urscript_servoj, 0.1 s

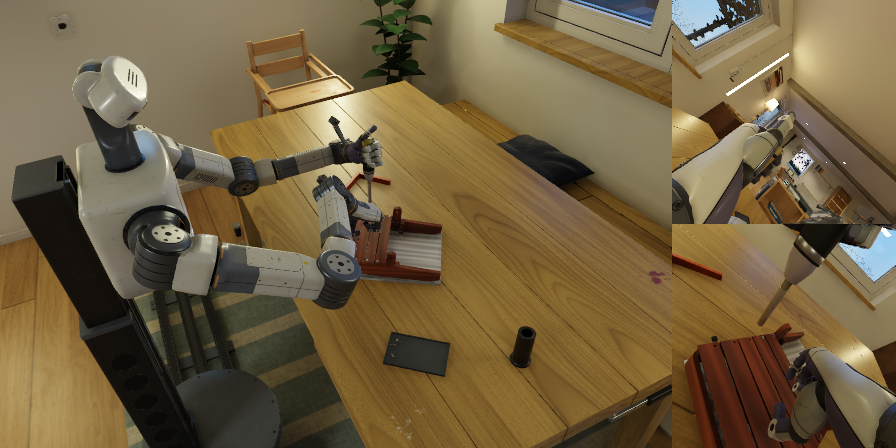R joints 65 15 -82 89 31 -79 74, 598 20 83, 1 1 -100, 100 2 1, 22, tips 17 22 107, 17 72 108, 7 44 74, -10 40 66, -21 39 60. L joints 46 15 -23 54 139 -75 -7, 623 72 311, -52 -82 24, -84 44 -32, 0, tips 69 -93 80, 22 -49 86, 5 -43 81, -11 -41 78, -29 -44 74. Torso joints 680. Base. Camera 132 -1002 1037, 27 73 -63, 92 -40 -7
servoj([1.1389, 0.2694, -1.4322, 1.5496, 0.5340, -1.3704, 1.2973]) # right
rq_move(198) # right
set_thumb([0.017, 0.022, 0.107]) # right
set_index([0.017, 0.072, 0.108]) # right
set_middle([0.007, 0.044, 0.074]) # right
set_ring([-0.010, 0.040, 0.066]) # right
set_little([-0.021, 0.039, 0.060]) # right
servoj([0.8049, 0.2692, -0.3935, 0.9478, 2.4245, -1.3127, -0.1292]) # left
rq_move(255) # left
set_thumb([0.069, -0.093, 0.080]) # left
set_index([0.022, -0.049, 0.086]) # left
set_middle([0.005, -0.043, 0.081]) # left
set_ring([-0.011, -0.041, 0.078]) # left
set_little([-0.029, -0.044, 0.074]) # left
set_torso([0.680])
set_base([0.000, 0.000, 0.0000])

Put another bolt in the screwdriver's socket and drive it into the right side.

servoj([1.1304, 0.4203, -1.4668, 1.7431, 0.5533, -1.3121, 1.2435]) # right
rq_move(197) # right
set_thumb([0.017, 0.021, 0.106]) # right
set_index([0.017, 0.072, 0.107]) # right
set_ring([-0.010, 0.040, 0.065]) # right
set_little([-0.021, 0.039, 0.059]) # right
servoj([0.8054, 0.2717, -0.3948, 0.9549, 2.4224, -1.3101, -0.1276]) # left
set_thumb([0.065, -0.095, 0.080]) # left
set_index([0.022, -0.048, 0.083]) # left
set_middle([0.005, -0.043, 0.076]) # left
set_ring([-0.011, -0.041, 0.074]) # left
set_little([-0.029, -0.044, 0.072]) # left
set_base([0.000, 0.000, 0.0002])
